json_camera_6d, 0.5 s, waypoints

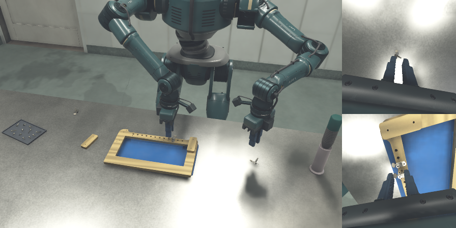R -5 64 1199, 0 80 60, -23 59 -78, 24. L 287 92 1099, 0 79 61, 74 -41 53, 16. Base. Camera 832, 0 -80 -61
{"right": {"position": [-0.005, 0.064, 1.199], "rotation": [0.973, 0.138, -0.184, -0.230, 0.586, -0.777], "gripper": 0.024}, "left": {"position": [0.287, 0.092, 1.099], "rotation": [-0.668, -0.450, 0.593, 0.744, -0.408, 0.529], "gripper": 0.016}, "base": [0.000, 0.000, 0.000]}

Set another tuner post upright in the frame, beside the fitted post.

{"right": {"position": [-0.005, 0.071, 1.204], "rotation": [0.975, 0.134, -0.179, -0.223, 0.587, -0.778], "gripper": 0.018}, "left": {"position": [0.287, 0.093, 1.099], "rotation": [-0.668, -0.449, 0.593, 0.744, -0.407, 0.530], "gripper": 0.015}, "base": [0.000, 0.000, 0.000]}
